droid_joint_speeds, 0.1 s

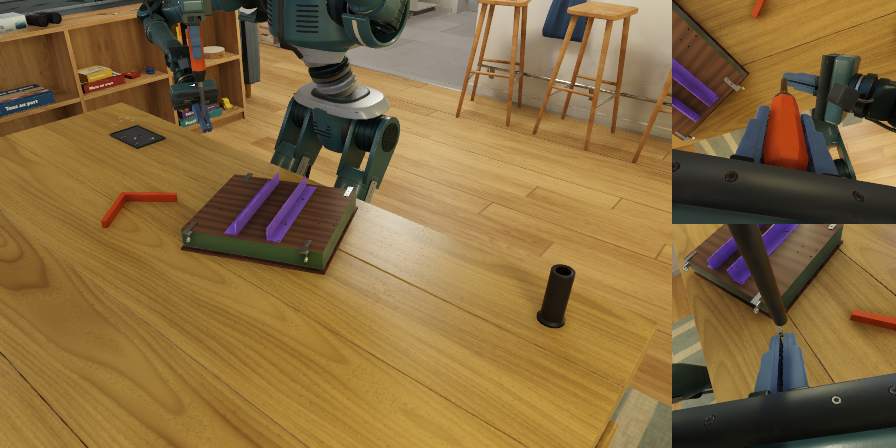R joints 55 61 -83 129 -117 31 -1, 369 -63 135, 27 74 -61, 94 -35 0, 2. L joints 118 6 -97 93 -62 85 -128, 378 -53 323, 0 0 -100, -52 -85 0, 30. Torso joints 388. Base. Camera 1159 1033 661, -65 -55 -52, -65 76 0

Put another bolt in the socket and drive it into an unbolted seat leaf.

[0.00, 0.00, 0.00, 0.00, 0.00, 0.00, 0.00, 1.00, -0.04, 0.01, -0.03, 0.08, -0.05, -0.07, 0.05, 0.99, 0.000, 0.000, 0.000, 0.00]
